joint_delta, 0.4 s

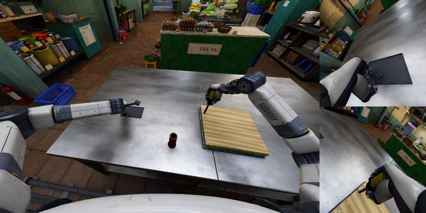R joints 38 54 -27 108 59 -75 18, 570 -293 164, 1 7 -100, 97 26 2, 27, tips 16 24 124, 24 65 125, 6 67 125, -10 43 56, -22 42 51. L joints 75 47 -100 104 33 -68 92, 583 228 26, 4 1 -100, -95 -30 -4, 3, tips 17 -34 107, 18 -60 108, 7 -43 74, -10 -41 66, -22 -39 59. Torso joints 648. Base. Head 0 48. Camera 128 1 598, 67 0 -74, 0 -100 0

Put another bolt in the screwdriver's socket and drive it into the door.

R495499498496498504498485t502529490i498487496m500487495r500500500l501499501 L500499500498501500499499t500500500i500501500m499500499r500500500l500499499 B500500500
